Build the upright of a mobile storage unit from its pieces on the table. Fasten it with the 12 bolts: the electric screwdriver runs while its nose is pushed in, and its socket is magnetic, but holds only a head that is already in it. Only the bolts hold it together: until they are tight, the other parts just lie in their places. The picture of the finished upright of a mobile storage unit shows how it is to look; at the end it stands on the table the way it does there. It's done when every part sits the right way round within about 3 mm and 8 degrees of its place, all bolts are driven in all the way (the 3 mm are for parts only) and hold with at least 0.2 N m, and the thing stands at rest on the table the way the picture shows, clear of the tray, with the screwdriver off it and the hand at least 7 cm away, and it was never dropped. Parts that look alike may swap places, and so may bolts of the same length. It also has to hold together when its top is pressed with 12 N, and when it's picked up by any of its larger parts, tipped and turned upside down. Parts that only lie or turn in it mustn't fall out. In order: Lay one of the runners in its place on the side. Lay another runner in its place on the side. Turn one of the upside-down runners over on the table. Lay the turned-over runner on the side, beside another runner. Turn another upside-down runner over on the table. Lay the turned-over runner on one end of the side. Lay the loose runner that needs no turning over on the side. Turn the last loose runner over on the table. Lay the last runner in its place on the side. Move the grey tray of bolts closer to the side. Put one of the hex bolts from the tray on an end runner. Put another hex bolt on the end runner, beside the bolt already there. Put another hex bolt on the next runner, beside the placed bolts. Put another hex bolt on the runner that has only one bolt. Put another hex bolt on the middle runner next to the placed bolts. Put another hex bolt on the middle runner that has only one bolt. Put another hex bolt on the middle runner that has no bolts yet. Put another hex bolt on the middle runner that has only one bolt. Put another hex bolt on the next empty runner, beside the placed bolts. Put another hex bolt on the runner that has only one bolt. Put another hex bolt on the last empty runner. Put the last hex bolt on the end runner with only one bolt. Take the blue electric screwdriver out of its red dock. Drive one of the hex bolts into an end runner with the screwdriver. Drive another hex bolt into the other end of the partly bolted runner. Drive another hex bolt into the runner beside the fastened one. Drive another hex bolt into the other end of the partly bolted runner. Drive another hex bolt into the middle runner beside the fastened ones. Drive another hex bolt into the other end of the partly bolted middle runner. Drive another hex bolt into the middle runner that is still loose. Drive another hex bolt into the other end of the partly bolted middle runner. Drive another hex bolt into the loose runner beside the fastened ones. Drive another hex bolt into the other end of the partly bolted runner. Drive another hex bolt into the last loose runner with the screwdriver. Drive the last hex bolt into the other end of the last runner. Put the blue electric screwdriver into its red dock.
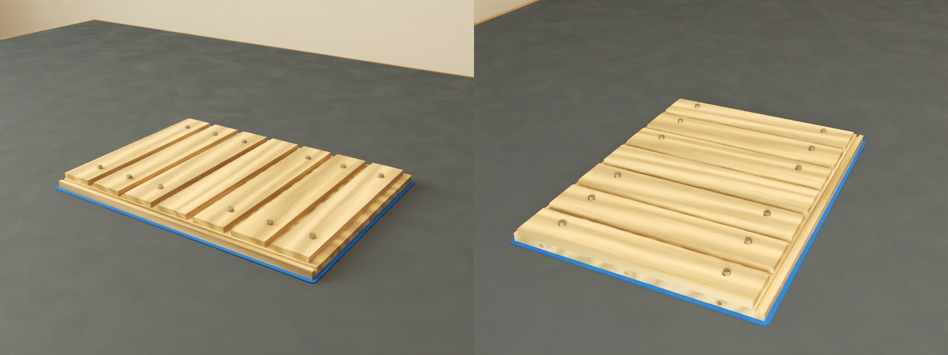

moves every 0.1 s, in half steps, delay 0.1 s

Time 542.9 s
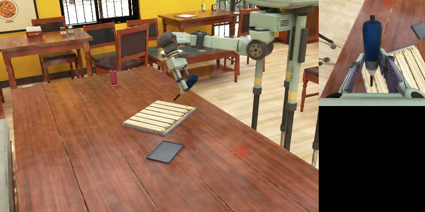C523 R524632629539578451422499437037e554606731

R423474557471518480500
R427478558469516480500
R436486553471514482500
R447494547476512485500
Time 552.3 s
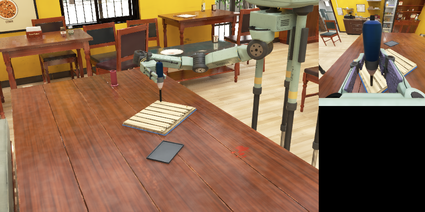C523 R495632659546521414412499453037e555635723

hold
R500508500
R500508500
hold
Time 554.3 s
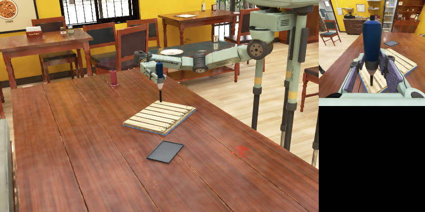C523 R495633659546521414412499453037e555636723

hold
hold
hold
R500508498
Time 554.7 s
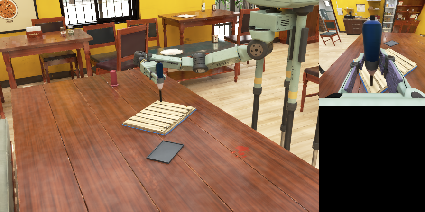C523 R495633659546521414412498453037e555636723

hold
hold
hold
hold
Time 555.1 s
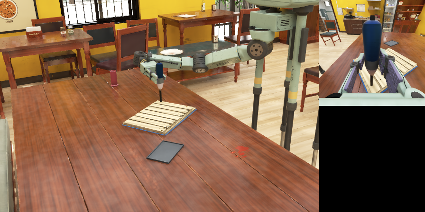C523 R495633659546521414412499453037e555636723

hold
hold
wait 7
R500504498
R500500498
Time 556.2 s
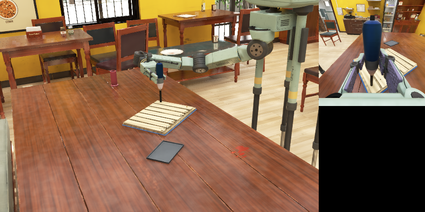C523 R495633659546521414412499453037e555636723

R502492498
R503482495
R511474485507498503500
R523466474510494506500
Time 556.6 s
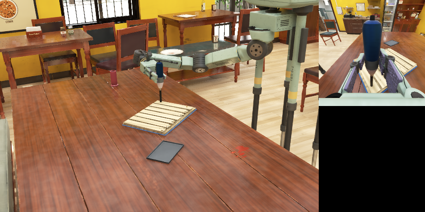C523 R495630657546524414412499452037e555634724

R537478457517492511500
R548490442524490515500
R560498431531486520500
R569502425534484523500e493472504
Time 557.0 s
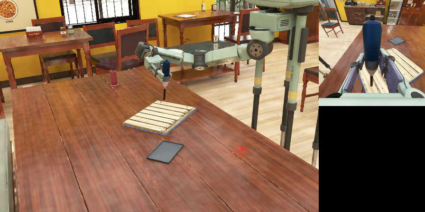C523 R504627647548540422415499447037e555632725

R573508426532484523500
R574512430532486523500
R576514429532486525500
R577518431531484528500
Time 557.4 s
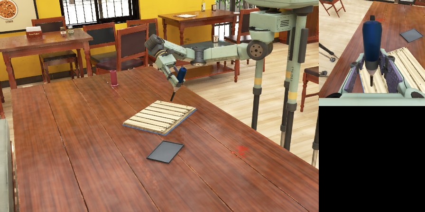C523 R522631629545570445423499436037e551624723

R574524436531484528500
R574528438529484528500
R577532442529484530500
R581536443530484532500
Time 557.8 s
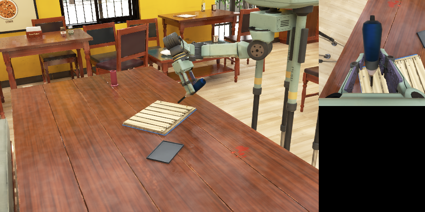C523 R539637615532589468432499427037e546614715

R580540445530484534500
R573542453528484535500
R567548460526484535500
R555554471524486534500
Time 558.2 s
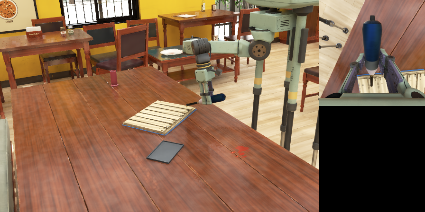C523 R556648604509599493442499419037e540602697

R539554483519488529500
R525548494513490522500
R514534499509494514500
R506520501
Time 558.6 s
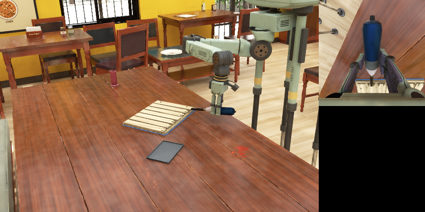C523 R562659602491600505448499415037e539598685

R502508500502498502500
hold
hold
hold
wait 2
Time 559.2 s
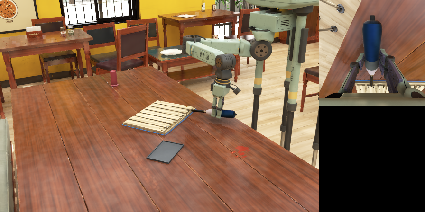C523 R562660602491599506448500414037e539598684

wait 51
R501498504
R500500508
R499502513
R500504516
R498504517
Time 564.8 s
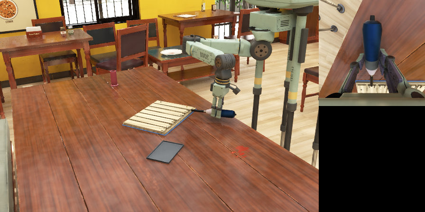C523 R562661604491599506449500414037e539599687

R493502516
R492500512
R492500508
R493500504
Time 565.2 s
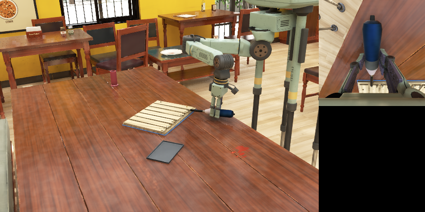C523 R561662607491599505448500414037e539599690

R493500504
hold
hold
hold
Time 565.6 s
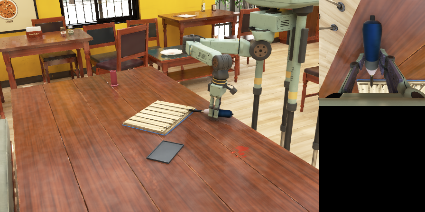C523 R560662607491599505449500414037e539599691

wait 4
R496498501500502502500
hold
R498500502
hold
R496500501
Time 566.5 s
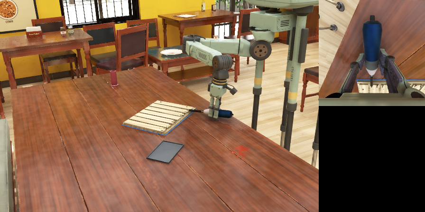C523 R560662607490599505448499414037e539599690

hold
R497498503500500500500
R499498504
R497500503
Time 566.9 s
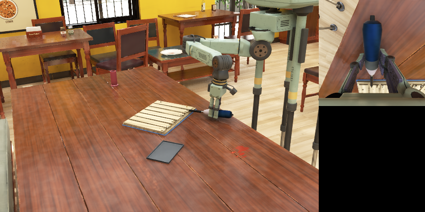C523 R560662607490599505449499414037e539600691

R494500501
R493500504
hold
R493500506
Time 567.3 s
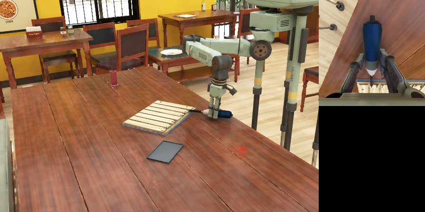C523 R559663608490599505448500414037e539599691

R491500506
hold
R493500504
hold
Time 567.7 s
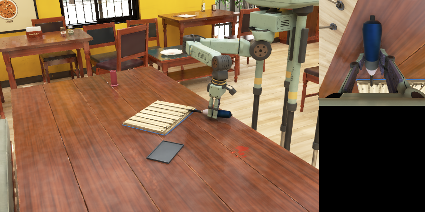C523 R559663608490599506448500414037e539599691

hold
hold
hold
hold
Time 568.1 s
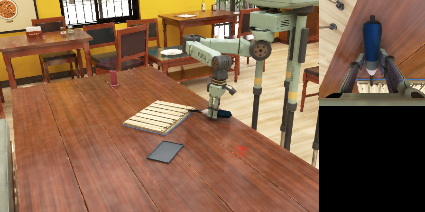C523 R559663608490599506448499414037e539599691

hold
hold
R497498503
R500496500
